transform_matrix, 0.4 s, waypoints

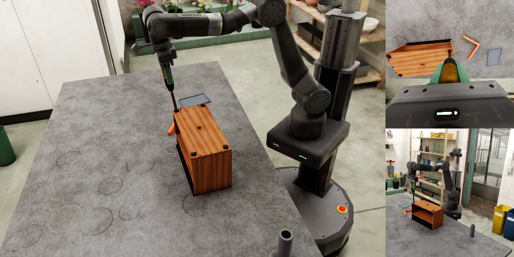R 494 -355 329, -8 4 -100, -52 -85 1, 32. Base. Camera 1167 478 867, -55 -60 -59, -69 72 -8
matrix: 0.850 -0.520 -0.081 0.494 -0.519 -0.854 0.036 -0.355 -0.088 0.011 -0.996 0.329; gripper: 0.032
base: 0.000 0.000 0.000

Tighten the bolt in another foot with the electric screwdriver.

matrix: 0.850 -0.520 -0.079 0.495 -0.519 -0.854 0.035 -0.356 -0.086 0.011 -0.996 0.330; gripper: 0.000
